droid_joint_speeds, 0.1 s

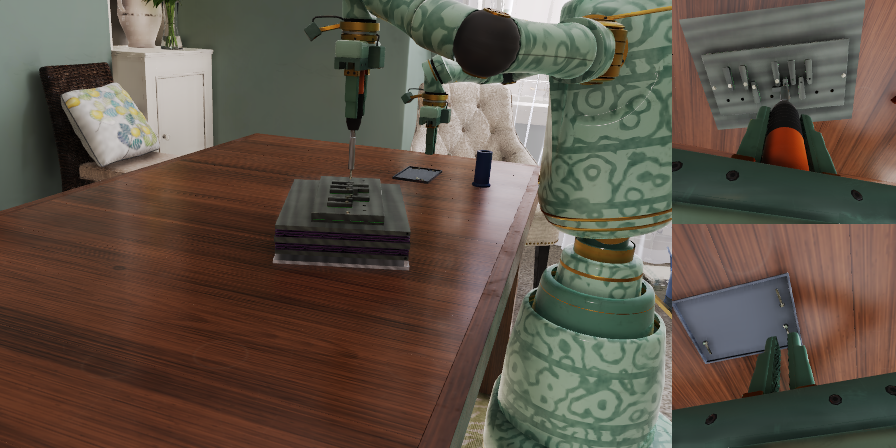R joints 80 49 -79 114 110 -110 101, 461 -215 64, 0 0 -100, -3 -100 0, 10. L joints 104 68 -75 105 143 -133 86, 478 379 238, 0 1 -100, 0 -100 -1, 30. Torso joints 240. Base. Camera 107 1447 391, 33 -89 -31, -93 -36 4

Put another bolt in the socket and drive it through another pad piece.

[-0.06, 0.00, -0.01, 0.00, -0.08, 0.04, -0.02, 0.91, -0.02, 0.01, 0.01, 0.01, -0.02, 0.02, -0.02, 1.00, 0.000, 0.000, 0.000, 0.00]
